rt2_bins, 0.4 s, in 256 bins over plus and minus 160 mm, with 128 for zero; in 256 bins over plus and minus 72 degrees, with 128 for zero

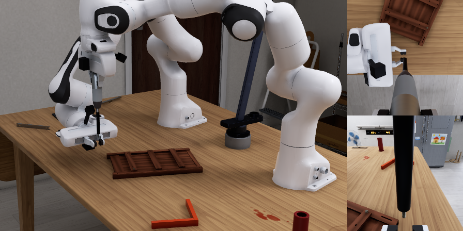R 580 -54 109, 0 99 -17, 100 0 0, 15. L 581 -45 326, -2 0 -100, 0 100 0, 32. Camera 1359 1529 774, -54 -78 -31, -83 56 2

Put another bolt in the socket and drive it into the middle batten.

0 125 107 130 125 128 128 208 109 143 119 128 128 116 254
